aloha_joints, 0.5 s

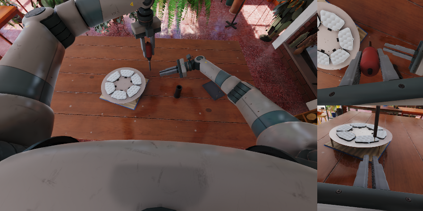R joints 50 21 -64 54 -48 66 -94, 665 8 91, -12 95 -30, 99 10 -7, 9. L joints 84 22 -82 86 -96 96 -87, 664 84 255, 0 0 -100, 49 -87 0, 36. Torso joints 769. Base. Camera 120 2 712, 43 2 -90, 5 -100 0
[1.468, 0.384, -1.424, 1.504, -1.683, 1.673, -1.521, 0.28, 0.876, 0.369, -1.109, 0.941, -0.846, 1.143, -1.644, 0.07, 0.769, 0.000, 0.000, 0.000]

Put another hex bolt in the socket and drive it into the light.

[1.425, 0.579, -1.425, 1.682, -1.692, 1.652, -1.539, 0.00, 1.050, 0.611, -1.354, 1.190, -1.091, 1.161, -1.171, 0.07, 0.769, 0.000, 0.000, 0.000]
